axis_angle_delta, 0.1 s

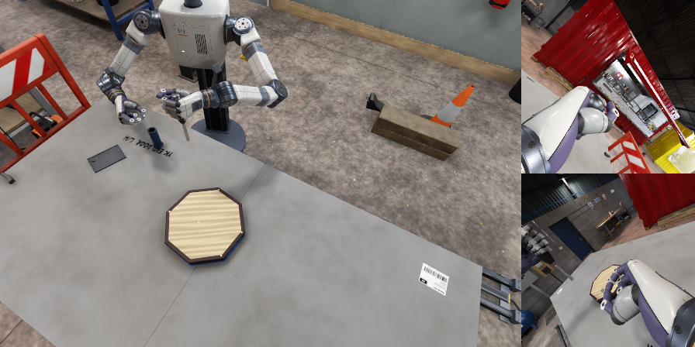R 576 -101 271, 13 95 -27, 99 -12 3, 0, tips 18 39 106, 20 51 108, 7 45 62, -11 43 56, -22 42 51. L 661 29 467, -4 -100 6, -99 3 -15, 0, tips 36 -63 102, 20 -35 71, 5 -34 71, -9 -29 67, -21 -28 66. Base. Camera 1274 380 1048, -54 -1 -84, -9 99 5

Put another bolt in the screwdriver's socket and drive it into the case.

right position: 0.0 0.1 0.1; rotation: 0.92 0.04 0.40 10.1; thumb: 0.0 0.4 -0.3; index: 0.0 -0.3 -0.3; middle: 0.0 0.0 0.0; ring: 0.0 0.0 0.0; little: 0.1 -0.1 0.1
left position: -2.4 -3.6 3.3; rotation: 0.05 0.04 -1.00 8.0; thumb: -0.1 -0.2 -0.1; index: 0.2 -0.8 -1.6; middle: 0.0 -1.1 -1.5; ring: -0.1 -1.3 -1.1; little: -0.2 -1.2 -2.0
base: 0.0 0.0 0.0
